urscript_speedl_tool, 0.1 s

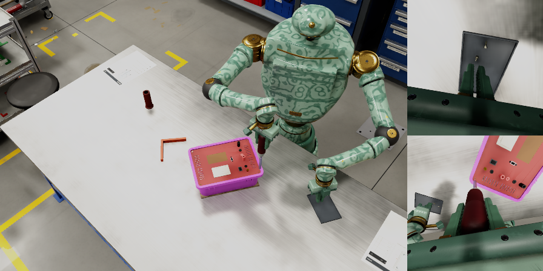R 171 1212 968, 0 100 0, -74 0 67, 35. L 427 1479 855, 2 99 -12, 98 0 19, 7. Base. Camera 1521, -4 76 64, 100 6 0

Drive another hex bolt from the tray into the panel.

speedl(in_tool([0.017, 0.005, 0.015, 0.00, 0.00, 0.00]), a=5) # right
rq_move(203) # right
speedl(in_tool([0.000, 0.000, 0.000, 0.00, 0.00, 0.00]), a=5) # left
rq_move(236) # left
set_base([0.000, 0.000, 0.00])
